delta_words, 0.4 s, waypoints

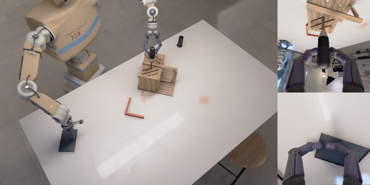R -412 1359 592, -3 99 12, 25 13 -96, 8, tips 0 -12 130, 0 12 130. L 90 1056 993, 2 80 -60, 100 1 5, 28, tips 0 22 145, 0 -23 146. Base. Camera 2135, 0 84 55, 100 0 0

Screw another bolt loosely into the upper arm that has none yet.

R right 0 open 1t500500500i500500500 L left 1 down 4 away 1 tipaway 0 close 15t500473488i500541478 B500500500
